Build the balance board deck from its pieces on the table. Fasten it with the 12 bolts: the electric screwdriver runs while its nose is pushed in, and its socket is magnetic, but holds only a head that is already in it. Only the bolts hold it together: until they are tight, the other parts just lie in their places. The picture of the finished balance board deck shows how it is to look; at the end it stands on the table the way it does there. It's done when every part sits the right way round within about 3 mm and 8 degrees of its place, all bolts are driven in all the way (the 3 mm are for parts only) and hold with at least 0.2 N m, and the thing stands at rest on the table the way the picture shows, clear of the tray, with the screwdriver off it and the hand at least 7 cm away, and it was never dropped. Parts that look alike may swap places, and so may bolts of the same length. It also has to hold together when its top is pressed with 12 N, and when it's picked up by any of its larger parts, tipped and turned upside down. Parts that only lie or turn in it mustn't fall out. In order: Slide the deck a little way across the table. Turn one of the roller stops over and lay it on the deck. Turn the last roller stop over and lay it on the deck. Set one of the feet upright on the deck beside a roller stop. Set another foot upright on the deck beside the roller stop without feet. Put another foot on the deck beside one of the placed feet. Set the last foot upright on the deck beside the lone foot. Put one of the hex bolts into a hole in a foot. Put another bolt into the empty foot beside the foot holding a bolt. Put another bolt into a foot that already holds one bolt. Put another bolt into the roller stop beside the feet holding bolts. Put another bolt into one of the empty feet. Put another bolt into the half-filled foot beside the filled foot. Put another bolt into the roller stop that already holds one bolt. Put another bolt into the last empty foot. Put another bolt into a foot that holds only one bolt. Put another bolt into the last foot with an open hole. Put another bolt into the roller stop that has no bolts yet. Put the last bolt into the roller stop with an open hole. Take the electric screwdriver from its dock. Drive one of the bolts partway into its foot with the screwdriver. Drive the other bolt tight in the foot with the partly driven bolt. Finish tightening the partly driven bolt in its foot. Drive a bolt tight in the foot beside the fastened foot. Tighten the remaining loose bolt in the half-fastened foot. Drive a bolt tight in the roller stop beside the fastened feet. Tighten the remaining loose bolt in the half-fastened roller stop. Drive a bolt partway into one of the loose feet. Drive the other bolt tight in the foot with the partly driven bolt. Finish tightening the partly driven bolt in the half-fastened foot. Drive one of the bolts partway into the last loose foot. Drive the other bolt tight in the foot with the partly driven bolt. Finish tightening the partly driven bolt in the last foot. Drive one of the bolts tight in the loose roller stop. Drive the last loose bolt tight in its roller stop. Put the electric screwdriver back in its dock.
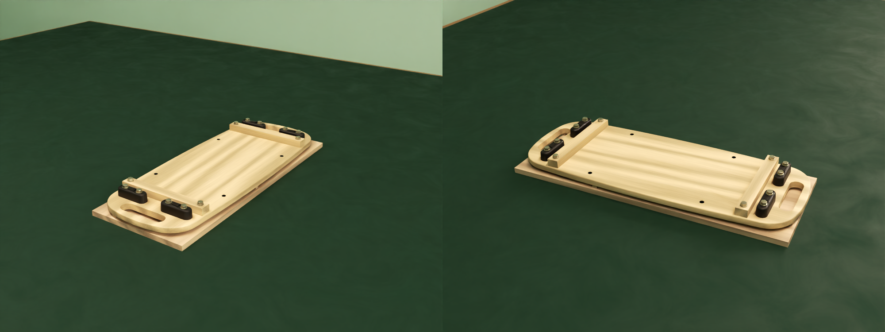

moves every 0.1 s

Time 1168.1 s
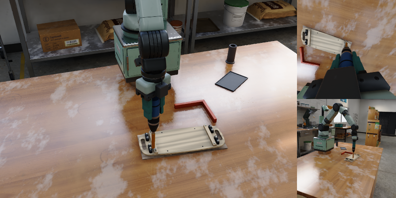C537 R507646430501600498423500436036e496533491

hold
hold
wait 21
R498501503
R496503506
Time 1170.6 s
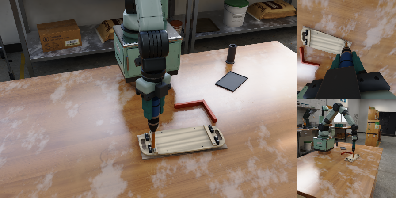C537 R507646430501600498423500436036e496532491

R495504508
R495504506
R497502504
hold
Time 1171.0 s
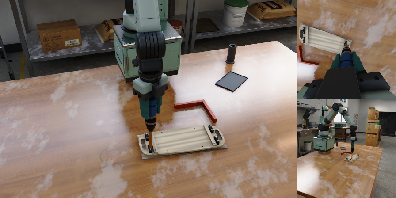C537 R505648433501600498423500436036e495532492

hold
R500499500
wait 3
R500500500
hold
